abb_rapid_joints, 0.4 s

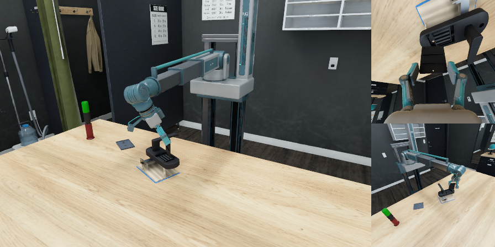R joints -6 88 210 189 17 -110 -132, 813 148 948, -39 23 -89, -61 -79 7, 66. Torso joints 690. Base. Camera 1584 741 1378, -79 -50 -35, -53 85 -2
MoveAbsJ [-6.4,88.0,210.2,188.7,16.8,-109.8,-132.2], vmax, fine, tool0;
g_MoveTo 65.5;
Set_torso [690.0];
Set_base [0.0,0.0,0.0];

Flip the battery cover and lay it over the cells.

MoveAbsJ [-4.4,87.2,218.2,196.9,12.8,-112.5,-152.1], vmax, fine, tool0;
g_MoveTo 54.9;
Set_base [0.0,0.2,0.0];
